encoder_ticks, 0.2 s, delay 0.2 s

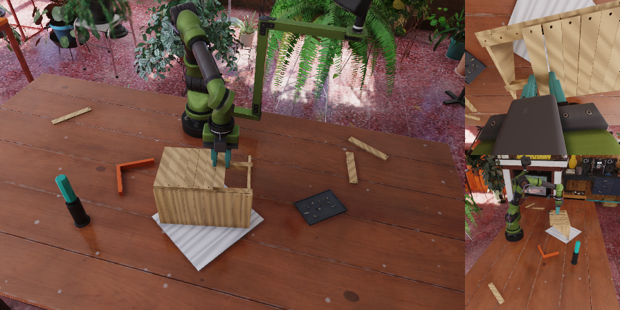R joints 2 20 37 94 -37 83 2, 370 187 197, -1 0 -100, 20 -98 0, 26. Camera 1028 377 887, -70 -17 -70, -25 97 2
2075,2280,2469,3122,1628,2991,2067,26

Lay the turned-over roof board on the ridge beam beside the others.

2075,2288,2466,3134,1631,2968,2076,20
